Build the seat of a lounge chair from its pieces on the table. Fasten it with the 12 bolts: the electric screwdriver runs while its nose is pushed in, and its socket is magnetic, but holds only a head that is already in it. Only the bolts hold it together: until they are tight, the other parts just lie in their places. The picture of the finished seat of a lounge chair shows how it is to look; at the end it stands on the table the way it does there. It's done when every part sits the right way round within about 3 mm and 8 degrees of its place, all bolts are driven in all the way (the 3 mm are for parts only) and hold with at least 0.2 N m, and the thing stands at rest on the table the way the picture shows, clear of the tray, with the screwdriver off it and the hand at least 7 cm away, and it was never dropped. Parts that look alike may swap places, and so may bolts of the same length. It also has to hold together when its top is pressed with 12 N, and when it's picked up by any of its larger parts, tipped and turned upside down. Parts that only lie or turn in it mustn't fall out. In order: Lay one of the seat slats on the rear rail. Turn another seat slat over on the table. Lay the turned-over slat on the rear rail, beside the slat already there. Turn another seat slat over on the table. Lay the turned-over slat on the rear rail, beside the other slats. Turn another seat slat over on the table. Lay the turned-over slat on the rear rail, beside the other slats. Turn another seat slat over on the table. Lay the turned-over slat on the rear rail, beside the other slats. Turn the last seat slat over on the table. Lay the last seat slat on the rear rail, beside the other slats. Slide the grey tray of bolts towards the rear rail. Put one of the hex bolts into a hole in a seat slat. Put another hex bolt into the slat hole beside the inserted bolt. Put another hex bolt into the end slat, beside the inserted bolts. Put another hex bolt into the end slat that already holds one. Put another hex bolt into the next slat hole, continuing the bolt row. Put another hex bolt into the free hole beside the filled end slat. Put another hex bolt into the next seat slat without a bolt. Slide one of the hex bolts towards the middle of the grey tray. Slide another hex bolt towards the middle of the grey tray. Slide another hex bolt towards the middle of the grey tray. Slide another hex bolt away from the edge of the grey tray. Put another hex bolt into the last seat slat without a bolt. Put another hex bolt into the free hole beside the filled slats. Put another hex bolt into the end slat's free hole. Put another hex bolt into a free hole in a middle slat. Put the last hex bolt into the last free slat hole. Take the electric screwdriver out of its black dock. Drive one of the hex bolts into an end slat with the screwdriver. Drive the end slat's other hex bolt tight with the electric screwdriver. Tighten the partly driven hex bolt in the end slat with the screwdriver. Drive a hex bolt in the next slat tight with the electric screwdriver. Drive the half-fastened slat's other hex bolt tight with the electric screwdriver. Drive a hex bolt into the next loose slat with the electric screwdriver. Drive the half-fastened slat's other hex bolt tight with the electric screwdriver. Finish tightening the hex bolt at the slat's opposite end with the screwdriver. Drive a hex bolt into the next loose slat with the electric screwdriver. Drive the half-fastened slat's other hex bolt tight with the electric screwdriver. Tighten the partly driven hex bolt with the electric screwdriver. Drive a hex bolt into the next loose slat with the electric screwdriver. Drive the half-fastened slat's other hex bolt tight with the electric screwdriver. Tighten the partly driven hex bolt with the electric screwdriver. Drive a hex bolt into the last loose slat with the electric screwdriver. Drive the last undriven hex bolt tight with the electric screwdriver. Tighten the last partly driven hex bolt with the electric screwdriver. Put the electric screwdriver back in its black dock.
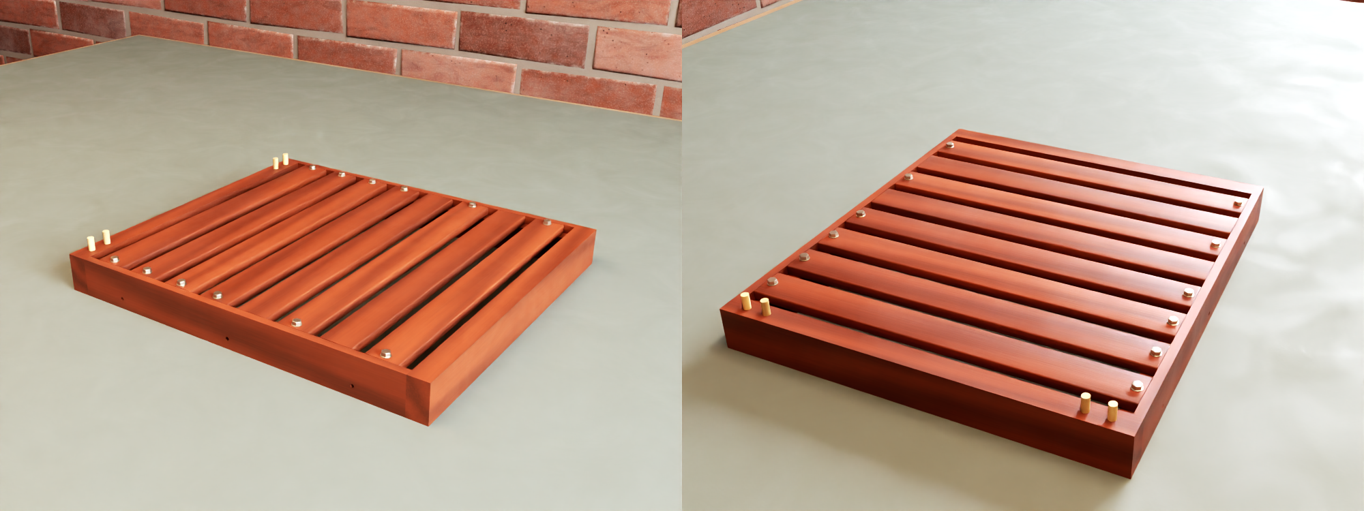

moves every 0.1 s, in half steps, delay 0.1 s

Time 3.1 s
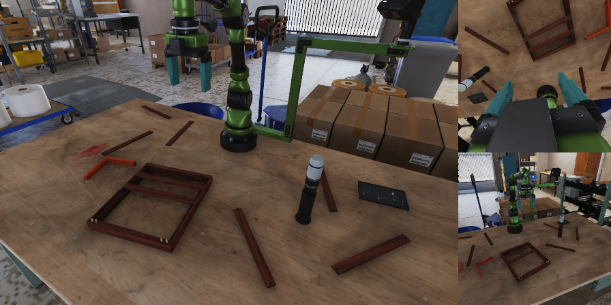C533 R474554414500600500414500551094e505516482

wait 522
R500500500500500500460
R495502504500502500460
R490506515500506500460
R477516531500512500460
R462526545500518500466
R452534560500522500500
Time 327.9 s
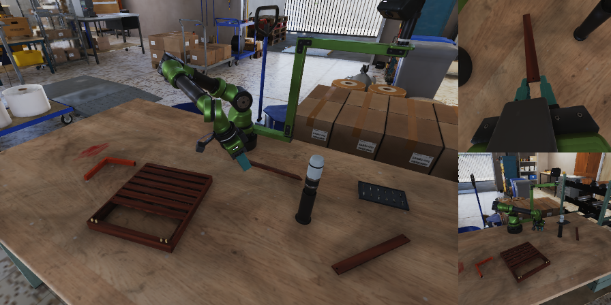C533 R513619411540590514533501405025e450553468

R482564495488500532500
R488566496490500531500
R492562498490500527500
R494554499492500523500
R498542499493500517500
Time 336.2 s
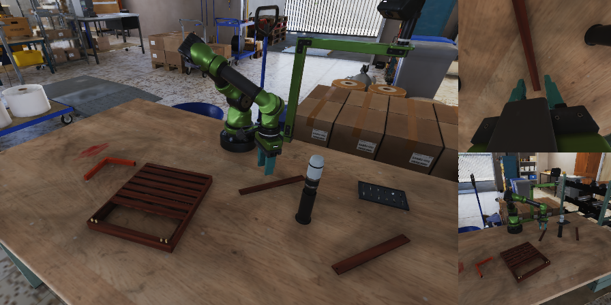C533 R533624416500600500533500406040e472537457

R539496521500500500500e517500484
R522500514
hold
R502500501
hold
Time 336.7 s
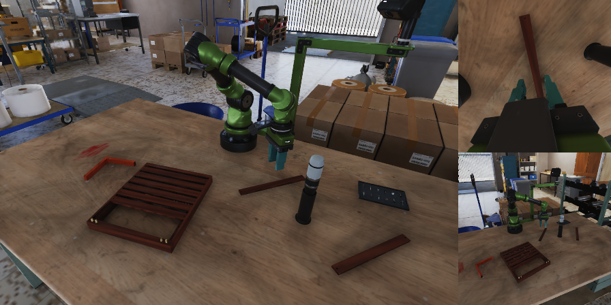C533 R540623421500600500533500405040e476536454

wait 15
R500502500500500500497
R501514498
R501530498
R500548500
R497562501
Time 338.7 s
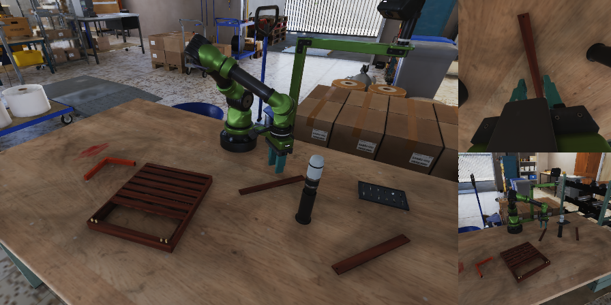C533 R540628420500600500533500405037e477537453

R497566501
R499560502e504530466
R502544501
R499530502500500500503
R499516502
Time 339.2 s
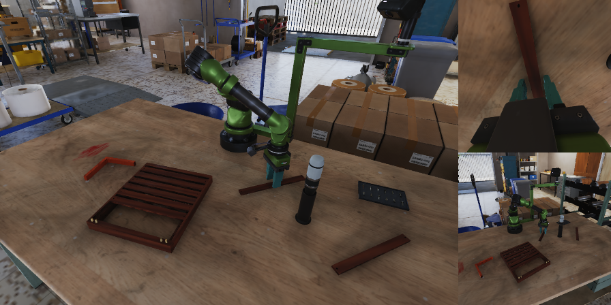C533 R540644420500600500533500405037e478544444

R500508500
R500504500500500500497
hold
R500500500500500500497
R500500500500500500497
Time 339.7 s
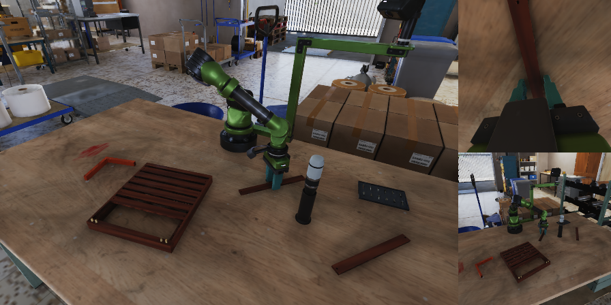C533 R540645421500600500533500405037e478545443

R500500500500500500497
R500500500500500500497
R500500500500500500497
R500500500500500500497
R500500500500500500497
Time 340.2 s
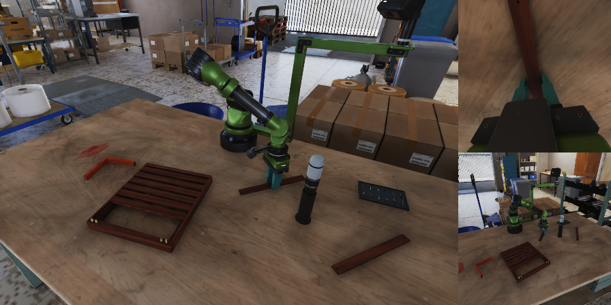C533 R540645421500600500533500406029e478545443

R500500500500500500497
R500500500500500500497
R500500500500500500497
R500500500500500500497
R500500500500500500497
R500500500500500500497
R500500500500500500497
hold
R500500500500500500497
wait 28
R500498500
R501492498
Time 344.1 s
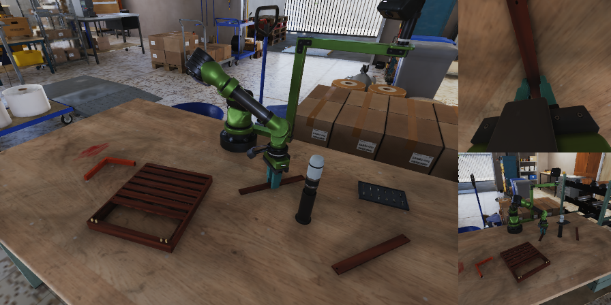C533 R540645421500600500533500406024e478545443

R501484498
R502474501
R500464500500502500500
R493458496500510500500
R486458492500520500500
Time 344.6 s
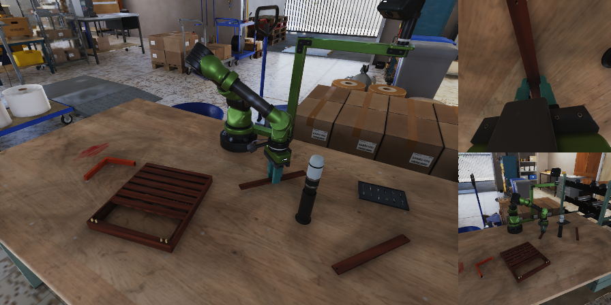C533 R540638420500600500531500405024e478542446

R478464490500534500500e485486528
R473470488502546501500
R467476485500554500500
R463480485500558500500
R461482484501560498500
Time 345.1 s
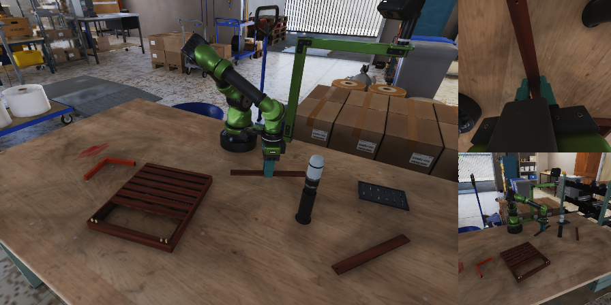C533 R532630417500600500491500400024e475537455

R461484484501560498500e489490526
R460488485502560501500
R460490485502560501500
R458490482500560500500
R456490481500560500500e494494520
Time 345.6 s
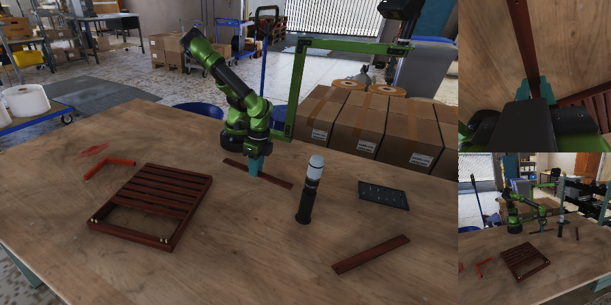C533 R521626413501600500437501422024e473534462

R457488479502560501500
R458488477502560501500
R455490478500560500500
R455492478500558500500e497498510
R451494476500558500500
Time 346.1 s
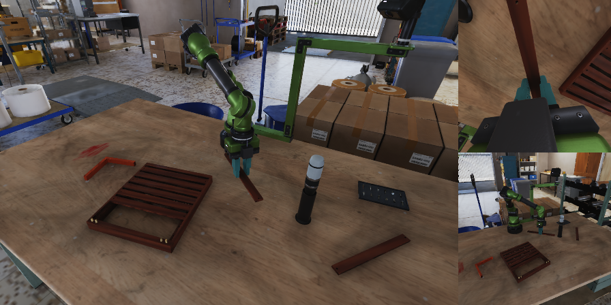C533 R509623407502600500405502470024e472531467

R448494474500560500500
R445496471500560500500
R445498471502560501500
R444498473502560501500e491510491
R443496472500560500500
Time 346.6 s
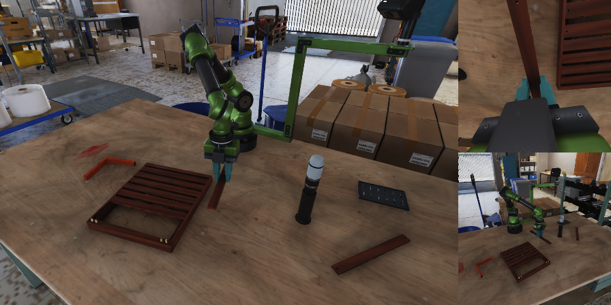C533 R494622399502600500404501528024e472532467

R442496469500560500500
R443498467501560498500
R437500469501558498500
R430502469502558501500
R426504469502560501500e483524482
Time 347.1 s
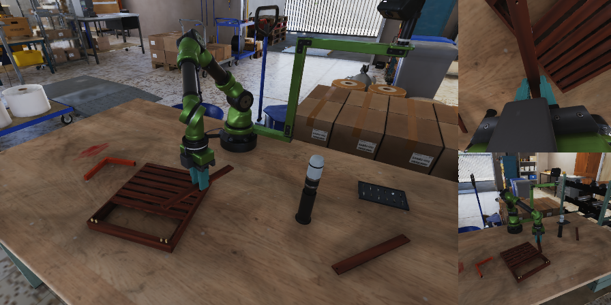C533 R477621391503600500435502576024e470535463

R421506469500560500500
R416506471500560500500
R416504471500560500500
R414502474500560500500
R416504478502558501500
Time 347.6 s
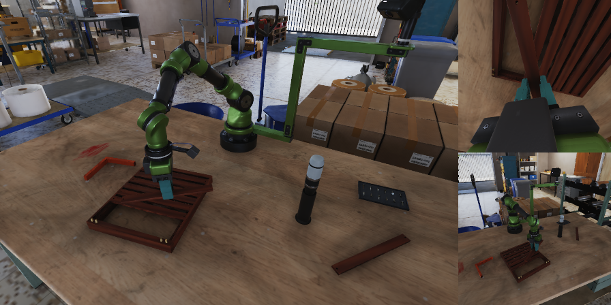C533 R454622382503600499489501599024e465543457

R422506481502550501500
R434508483500540500500
R454508489500528500500
R473504495499518502500
R488502498499508502500
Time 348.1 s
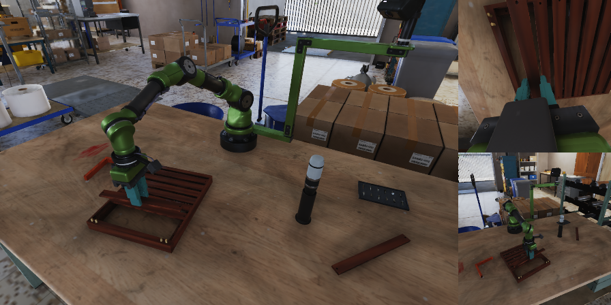C533 R437624378503600499528500596024e463553450

hold
hold
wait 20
R500502500
R500510500
R500522500e490512502
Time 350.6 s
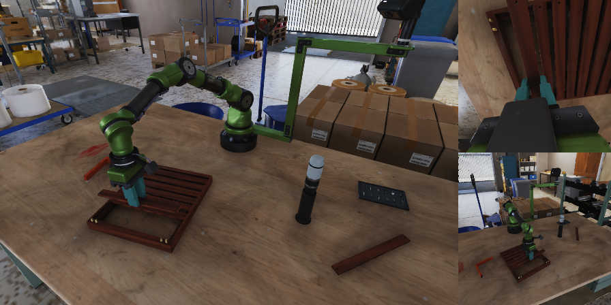C533 R436624378503600499530500595024e462553450

R499538502
R499546502
R499540502
R502532501
R500522500
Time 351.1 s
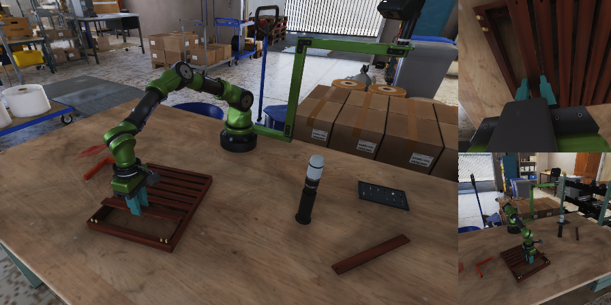C533 R436634378503600499530500595024e460557450

R500512500
R498506499
hold
R497502501501500503500
R497504501
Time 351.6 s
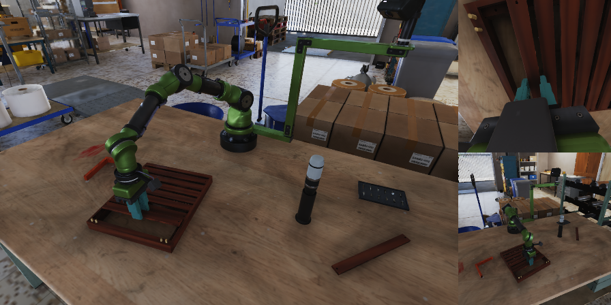C533 R436637378503600499530500595024e459558449

R497504501501500503500
R497504501501500503500
R497502501501500503500
R497502501
hold
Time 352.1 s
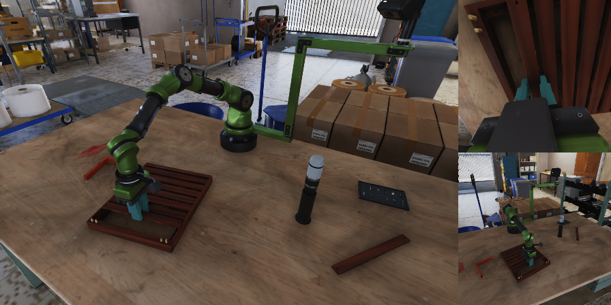C533 R435638378500600500530500595024e460558449

hold
hold
hold
hold
hold
hold
hold
hold
hold
hold
hold
hold
hold
R497500501500500500506
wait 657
R502496501
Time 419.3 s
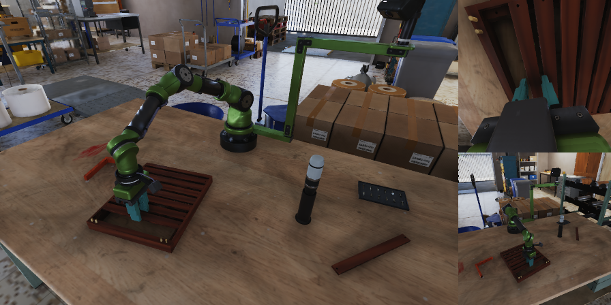C533 R435638378500600500530500595030e460558449

R502490501
R502482496
R506472492500500500516
R520468479496500498500
R536470467493498496500
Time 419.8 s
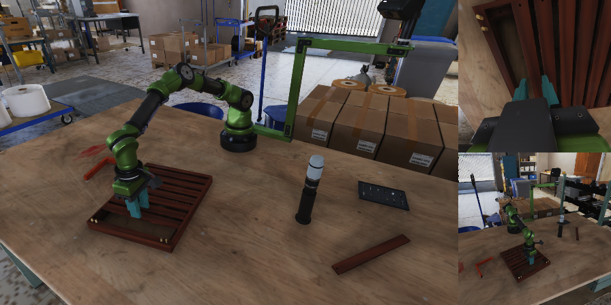C533 R436633377500600499530501595030e461557449

R557476453490496493500
R574478442489496492500e514504482
R582484440488498489500
R582490444489498487500
R588492445489496487500
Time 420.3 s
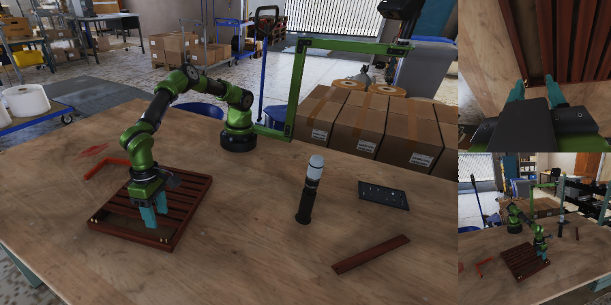C533 R455628363509599490528508596046e465557444

R596490443489496487500
R598492448490496485500
R597494454490496485500
R597496459491496484500e518516478
R598498461493496483500
